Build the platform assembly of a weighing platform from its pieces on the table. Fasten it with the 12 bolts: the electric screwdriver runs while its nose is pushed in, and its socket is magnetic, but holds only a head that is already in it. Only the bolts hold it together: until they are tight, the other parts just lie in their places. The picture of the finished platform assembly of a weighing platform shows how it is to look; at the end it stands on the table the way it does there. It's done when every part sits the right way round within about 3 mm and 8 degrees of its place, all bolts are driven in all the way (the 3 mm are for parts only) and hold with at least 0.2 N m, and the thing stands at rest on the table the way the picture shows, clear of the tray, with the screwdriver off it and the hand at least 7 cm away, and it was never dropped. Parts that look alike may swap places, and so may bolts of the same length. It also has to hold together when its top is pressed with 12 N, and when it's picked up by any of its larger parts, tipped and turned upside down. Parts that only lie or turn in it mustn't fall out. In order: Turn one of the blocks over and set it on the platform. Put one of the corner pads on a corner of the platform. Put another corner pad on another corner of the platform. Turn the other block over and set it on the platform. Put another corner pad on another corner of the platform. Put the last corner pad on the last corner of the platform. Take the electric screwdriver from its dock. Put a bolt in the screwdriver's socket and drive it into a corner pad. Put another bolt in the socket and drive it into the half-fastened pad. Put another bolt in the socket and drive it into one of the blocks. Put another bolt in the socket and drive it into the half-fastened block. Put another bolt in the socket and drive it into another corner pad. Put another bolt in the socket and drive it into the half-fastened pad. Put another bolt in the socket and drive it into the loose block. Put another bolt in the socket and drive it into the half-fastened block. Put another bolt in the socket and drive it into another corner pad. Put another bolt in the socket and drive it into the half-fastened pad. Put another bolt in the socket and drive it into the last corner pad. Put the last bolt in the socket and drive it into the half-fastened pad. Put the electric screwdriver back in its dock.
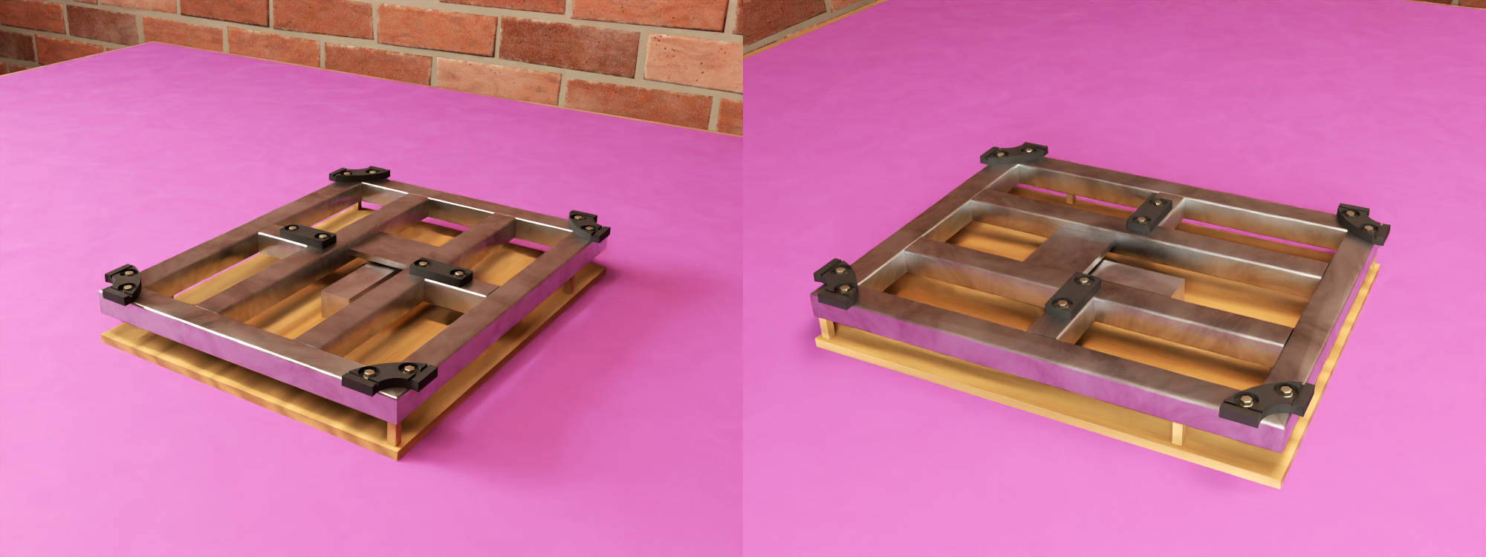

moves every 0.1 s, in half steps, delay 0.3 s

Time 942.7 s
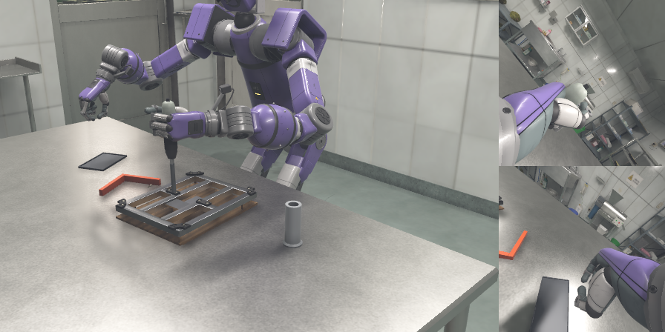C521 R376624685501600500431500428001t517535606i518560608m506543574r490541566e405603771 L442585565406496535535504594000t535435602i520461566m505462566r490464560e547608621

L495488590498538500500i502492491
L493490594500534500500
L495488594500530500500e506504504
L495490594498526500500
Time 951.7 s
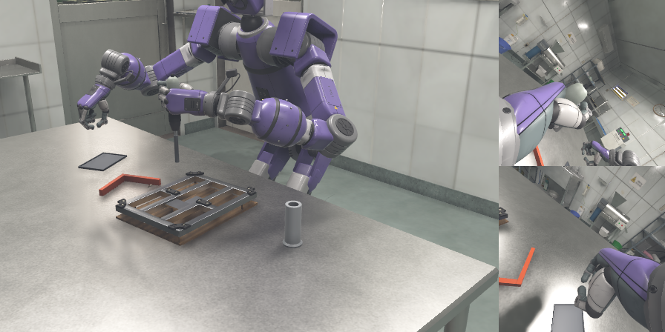C521 R382624663500600500431500428001t517535606i518560608m506543574r490541566e411604749 L447578601438495578578504562000t535435602i520461566m505462566r490464560e561612603

R530518478496464496500
R538522471496452494500
R542524465496446492500
R547526461496442492500 Li501492491
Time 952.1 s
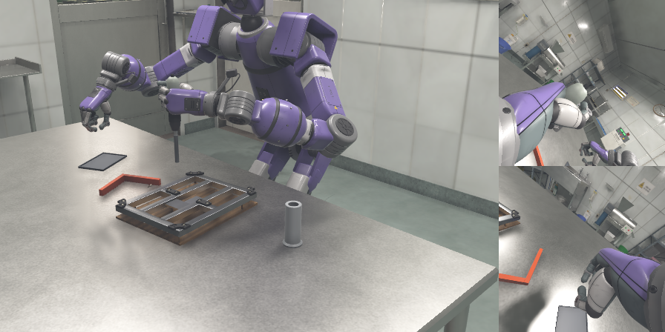C521 R385626660502600499440500420001t517535606i518560608m506543574r490541566e412604749 L447578601438495578578504562000t535435602i520461566m505462566r490464560e561612603

R551528459498440492500 Lm501491493
R551530457498440492500
R551530457498440490500
R551530457500440490500
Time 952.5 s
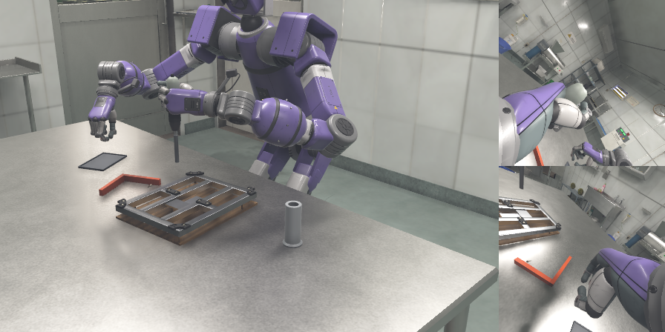C521 R394630653507600498472500404001t517535606i518560608m506543574r490541566e412606746 L447578601438495578578504562000t535435602i520461566m505462566r490464560e561612603

R549528457502442492500
R549530459502442492500
R549532459504440492500 Lm500491493
R549532459504440494500
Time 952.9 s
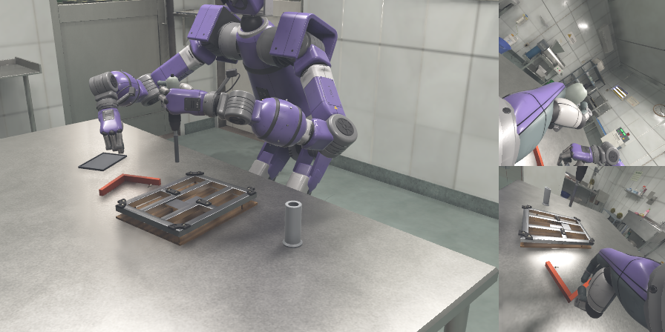C521 R406638643514599503523500403001t517535606i518560608m506543574r490541566e412609734 L447578601438495578578504562000t535435602i520461566m506462566r490464560e561612603

R547530459504440494500 Lm499491493
R544530463506440494500
R538530467506442496500
R530530476506448498500
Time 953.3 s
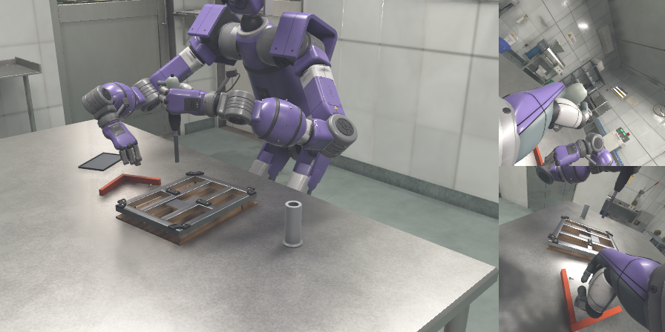C521 R417645634516598513563500422001t517535606i518560608m506543574r490541566e413609716 L447578601438495578578504562000t535435602i520461566m506462566r490464560e561612603

R522528482504460498500
R516528486502474498500
R508526492502488500500
R502520498
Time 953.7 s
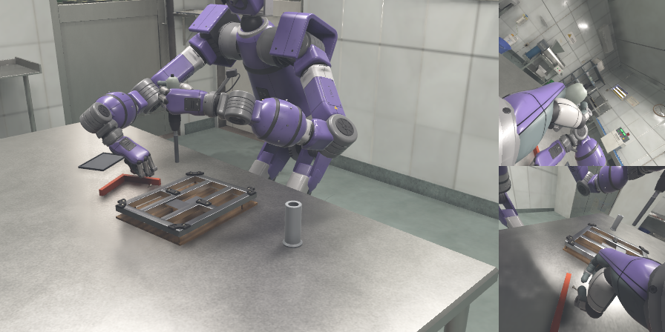C521 R425651628512596524589500454001t517535606i518560608m506543574r490541566e418605695 L447578601438495578578504562000t535435602i520461566m505462566r490464560e561612603

R500512500500500502500
hold
hold
hold
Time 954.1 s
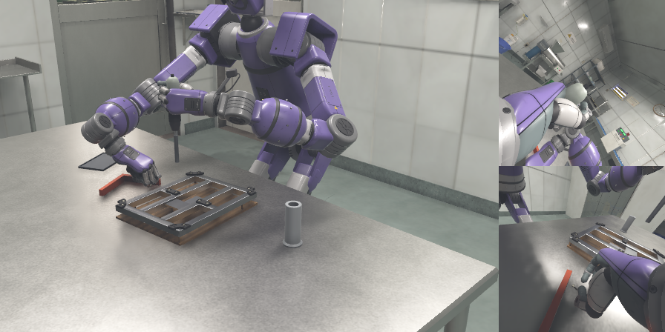C521 R426656627511596526593500462001t517535606i518560608m506543574r490541566e422604688 L447578601438495578578504562000t535435602i520461566m505462566r490464560e561612603

hold
hold
Lm501491492r499492494
Li502492492
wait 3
Li501492491
hold
R500500502 Li500492491m499491493
R502502504
R502504508
R504504510
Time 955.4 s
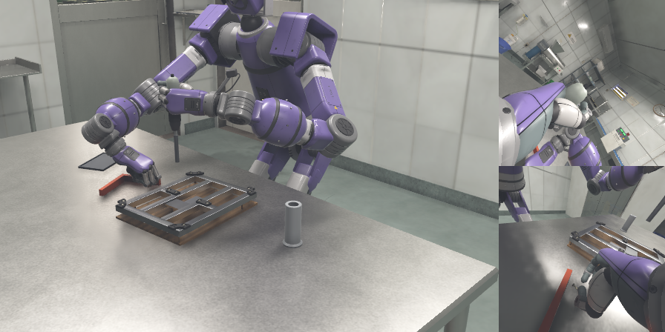C521 R426657627510596526593500462001t517535606i518560608m506543574r490541566e422604688 L447578601438495578578504562000t535435602i521461566m506462566r490464560e561612603

R504506510
R504506508 Lr500492494
R502508504
R500508502
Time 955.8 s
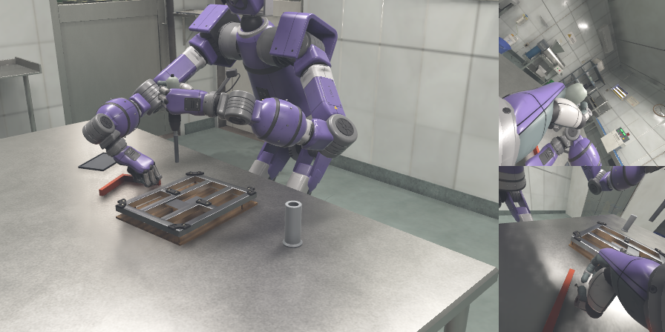C521 R427657628510596525593500462001t517535606i518560608m506543574r490541566e421605690 L447578601438495578578504562000t535435602i520461566m505462566r490464560e561612603

R500508500
R500504500
R500502500
R500502500
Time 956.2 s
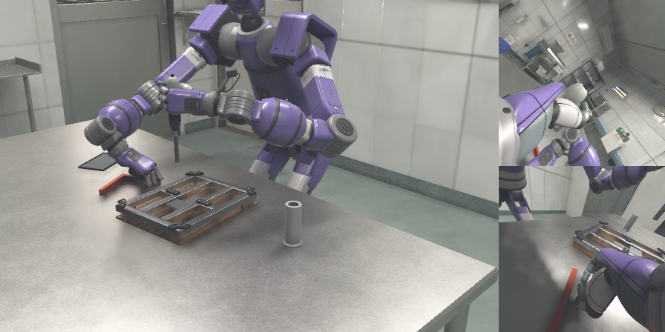C521 R427659629510596525593500462001t517535606i518560608m506543574r490541566e422606691 L447578601438495578578504562000t535435602i520461566m505462566r491464560e561612603

R500504500
Lm501491492
R500502500 Lr499492494
R500502500
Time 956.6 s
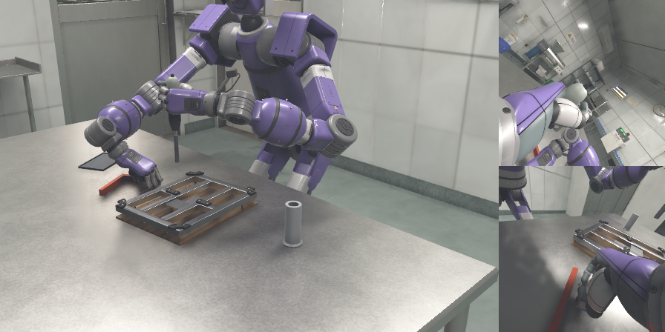C521 R427660629510596526593500462001t517535606i518560608m506543574r490541566e422606691 L447578601438495578578504562000t535435602i520461566m505462566r491464560e561612603

R500504500
Lm500491493
R500500500
hold
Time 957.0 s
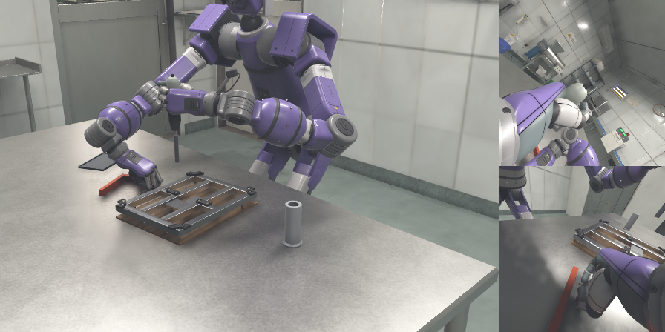C521 R427660629510596526593500462001t517535606i518560608m506543574r490541566e422607691 L447578601438495578578504562000t535435602i520461566m506462566r491464560e561612603

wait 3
Lm499491493
hold
Rt500503500i500496500
R500502502t500504500i500495500
hold
Ri501495500
Rt500501500i501495500 Lr499492494
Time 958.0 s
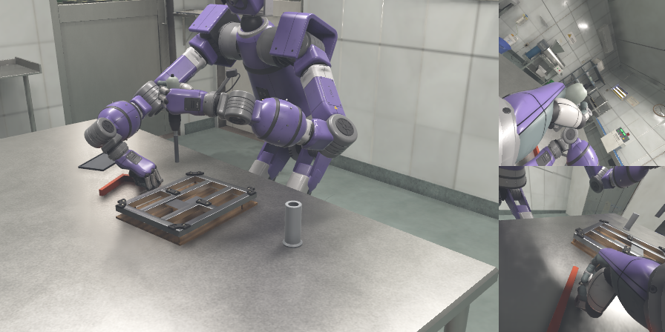C521 R427661629510596525593500462000t517536606i518558608m506543574r490541566e422607691 L447578601438495578578504562000t535435602i520461566m505462566r490464560e561612603

Rt500498500i500499500
Rt500500499i500499499m500500499r500500499
Rt500501499i500499499m500500498r500500498
Rt500502500m500500497 Lm501491492
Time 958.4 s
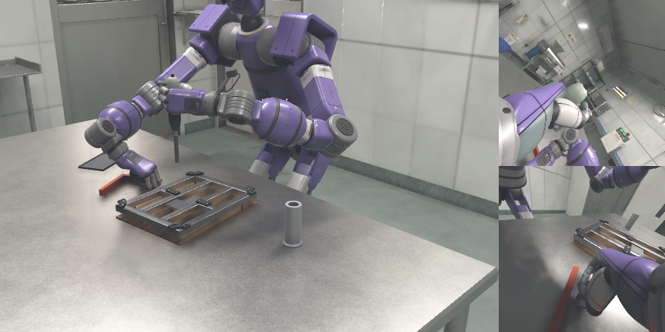C521 R427661629510596525593500462000t518539606i519552608m507543574r490541566e422607691 L447578601438495578578504562000t535435602i520461566m505462566r490464560e561612603

Rr500500498
Li501492492
hold
R500498500t500501500m500500499 L500498502
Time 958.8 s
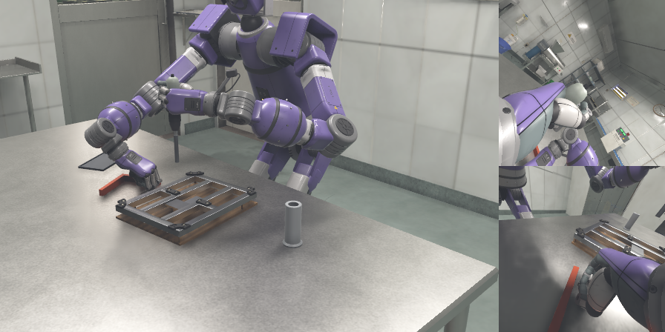C521 R427661629510596525593500462000t518539606i519552607m507544572r490541564e422607691 L447578601438495578578504562000t535435602i520461566m506462566r490464560e561612603

R500488500 L496496506
R500478500500502498500 L492492512500502500500
R500476500504508498500 L490490516500504502500
R498476498510516496500 L490492516500506504500
R496476496518526492500 L490490516500508506500m499491493
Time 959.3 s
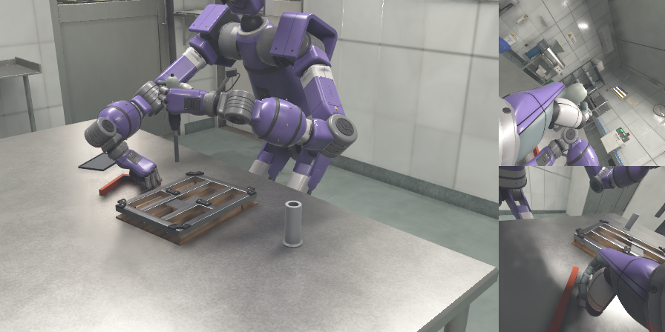C521 R427660629510596526593500462000t518539606i519552608m507544571r490541563e422607691 L447578602438495578578504562000t535435602i520461566m506462566r490464560e560612602

R494476496526536488500 L488488518502510506500
R492476498530542484500 L484488522502512508500
R492476498528546480500 L482488526502514508500
R488476498528548478500 L482486528504514508500
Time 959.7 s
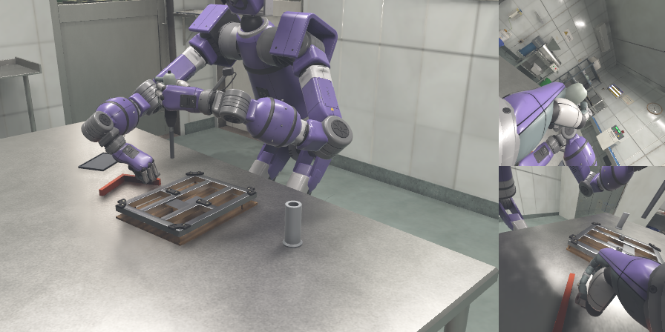C521 R427655629515594529589500454000t518539606i519552608m507544570r490541563e421605691 L445576605441493580580505559000t535435602i520461566m506462566r490464560e557613603

R486478498526548476500 L482486528504514508500i501492491
R486478498524550472500 L480484528504514510500
R486480500522548470500 L480484528504514508500
R486482502518548468500 L480486526504514508500
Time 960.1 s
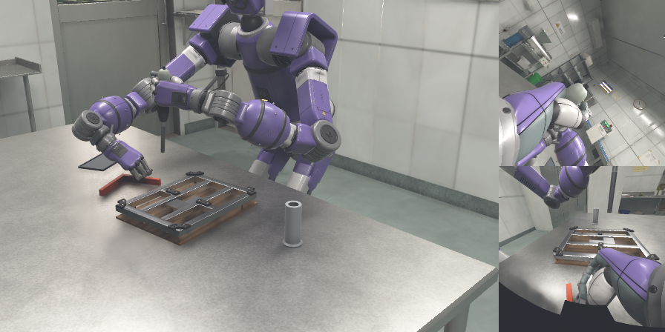C521 R426649629539583539570502428000t518539606i519552608m507544570r490541563e420604691 L442574610449487585585509552000t535435602i520461566m505462566r490464560e549616605

R486484502516548468500 L482486524506514508500
R486486504512548466500 L484488524506514508500m501491493
R486488504510548464500e503538562 L486488522506514508500
R488490506508548464500 L486488522504512508500
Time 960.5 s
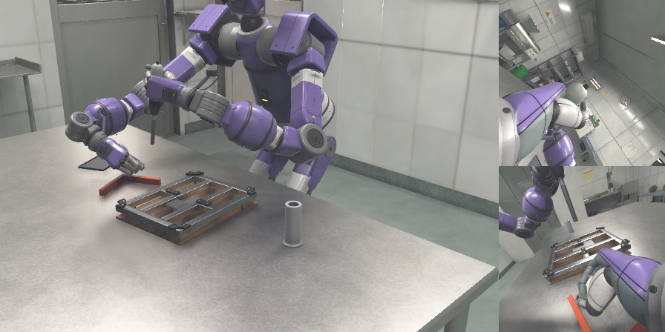C521 R424643628572562530535504407000t518539606i519552608m507544570r490541563e419607696 L437570617461480590590513542000t535435602i520461566m505462566r490464560e540619607

R490492504504550464500 L486488520504510508500
R490492504500550464500 L488490518502508506500
R492494506496546464500 L490492516502508504500
R494496506494540468500 L492492516502506502500
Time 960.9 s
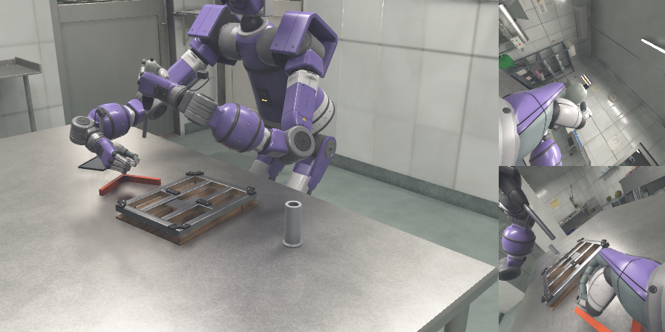C521 R421639628592539504501507400000t518539606i519552608m507544570r490541563e420615709 L435567622472473592593517533000t535435602i520461566m506462566r490464560e532621610

R494496504494536474500 L490492514
R494494500496526480500 L490490516m499491492
R494492500496514488500 L492490516500500502500
R496494500498506494500
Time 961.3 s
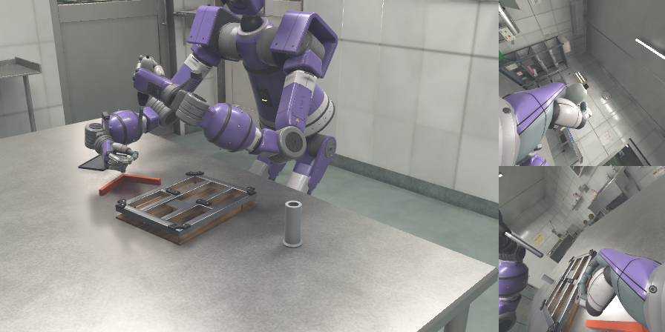C521 R420637628595514471470509405000t518539606i519552608m507543570r490541563e428625722 L432565626478470593594519528000t535435602i520461566m506462566r490464560e527621612

L498498502
hold
Lm500491493
hold
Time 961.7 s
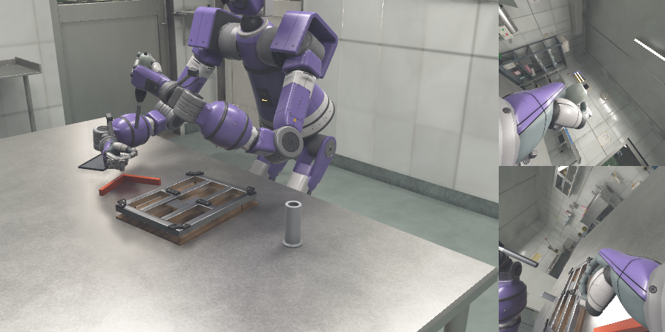C521 R418635628591504459459510410000t518539606i519552608m507543570r490541563e432629727 L431564628479469593594520528000t535435602i520461566m505462566r490464560e525621613

Rt500501499
hold
hold
hold
hold
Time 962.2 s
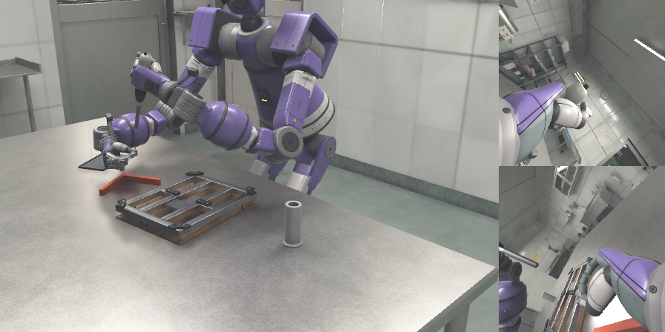C521 R418635628591503458458510410000t518539606i519552608m507543570r490541563e432629727 L431564628479469593594520528000t535435602i520461566m505462566r490464560e525621612

hold
hold
hold
hold
Lm501491493
hold
hold
hold
hold
Lm500491493
hold
hold
Lm499491493
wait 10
Lm501492492
hold
hold
Lm500491493
hold
hold
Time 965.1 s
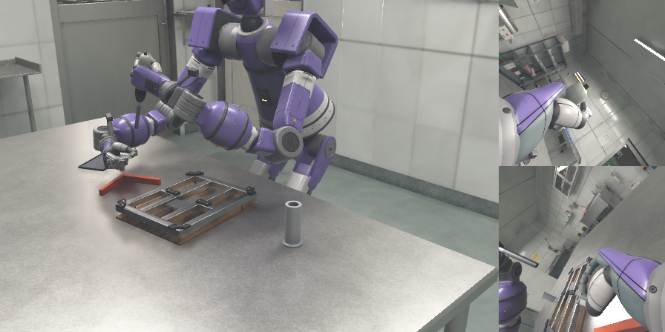C521 R418635628591503459458510410000t517539606i519552608m507543570r490541563e432629727 L431564628479469593594520528000t535435602i520461566m505462566r490464560e525621612

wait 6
Lm499491493
hold
hold
hold
hold
L500500502
R500500500500504502500 L494514504498498498500m500491493
R500500500498508502500 L488530508500494498500
R500500502498512502500 L484542510502488498500
R500500502498518504500 L480546510504482496500e518522526
R502498504496522504500 L480546510504478496500
R502498504496522504500 L482544510504478496500
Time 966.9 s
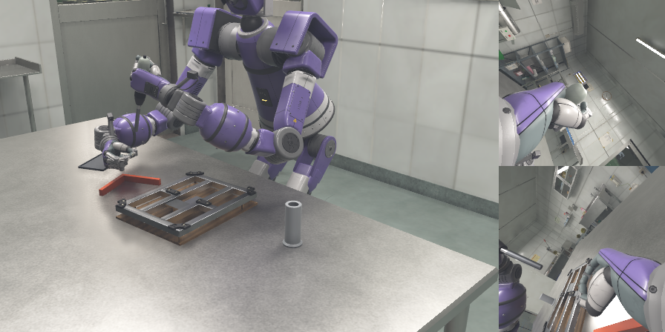C521 R418635628590504456456510411000t517539606i519552608m507543570r490541563e433629728 L429567629477469592593519530000t535435602i520461566m505462566r490464560e526623614

R502500502498518504500 L484538508504484496500m501491493
R500500500498512502500 L488528506502488498500
L492516502500494498500
hold
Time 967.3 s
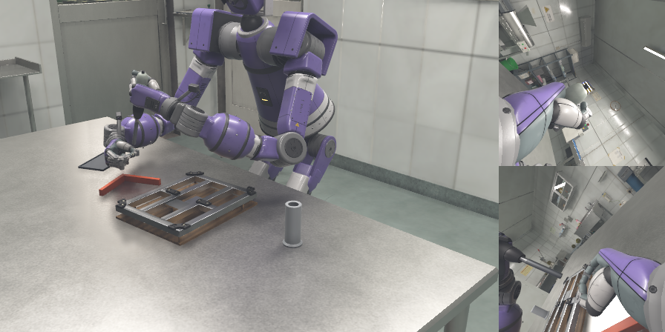C521 R418635628582506443443506418000t517539606i519552607m507543570r490541563e438632733 L425577631462466586588515544000t535435602i520461566m505462566r490464560e529628621

hold
hold
L500498502
hold
